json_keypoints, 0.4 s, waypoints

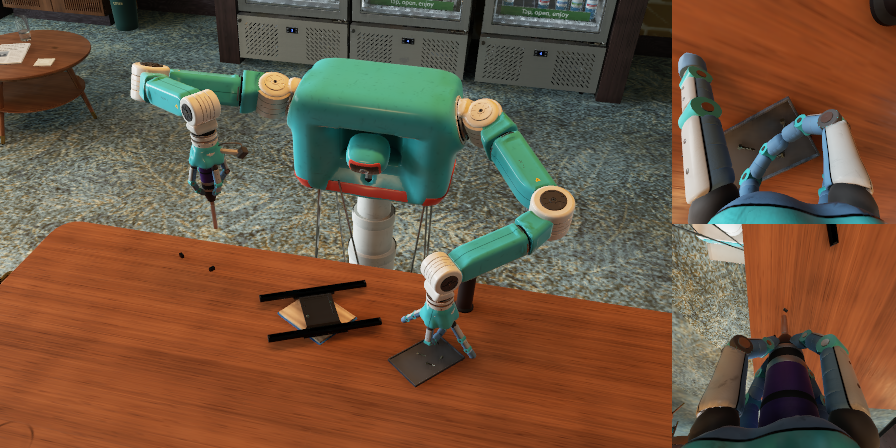R 360 -330 260, -2 0 -100, 78 -63 -2, 23, tips 0 -15 122, 18 0 122, 0 21 122, -18 0 122. L 468 258 18, -10 5 -99, -92 38 11, 0, tips 0 7 106, 92 0 112, 0 -4 104, -89 0 115. Base. Camera 1628 324 1156, -78 -21 -58, -27 96 1
{"right": {"points": [362.3, -330.2, 379.9, 343.2, -316.4, 260.4, 376.3, -343.1, 259.6], "thumb": [0.0, -15.4, 122.2], "index": [18.2, 0.0, 121.9], "middle": [0.0, 20.6, 122.0], "ring": [-18.0, 0.0, 121.9]}, "left": {"points": [480.6, 252.1, 137.2, 459.2, 261.5, 19.1, 477.6, 253.9, 16.8], "thumb": [0.0, 7.0, 106.1], "index": [92.0, 0.0, 112.3], "middle": [0.0, -3.7, 104.2], "ring": [-88.9, 0.0, 114.7]}, "base": [0.0, 0.0, 0.000]}

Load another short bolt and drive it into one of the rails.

{"right": {"points": [362.0, -329.7, 381.2, 348.8, -320.7, 261.4, 370.7, -338.1, 261.0], "thumb": [1.0, 2.7, 111.1], "index": [-20.8, 7.0, 84.9], "middle": [1.0, -20.4, 82.6], "ring": [15.0, 9.0, 96.9]}, "left": {"points": [480.1, 252.2, 131.6, 453.8, 264.1, 14.1, 481.9, 252.5, 10.6], "thumb": [0.0, 12.6, 111.1], "index": [96.1, 0.0, 108.4], "middle": [0.0, -12.4, 110.8], "ring": [-96.0, 0.0, 108.5]}, "base": [0.1, 0.3, 0.000]}
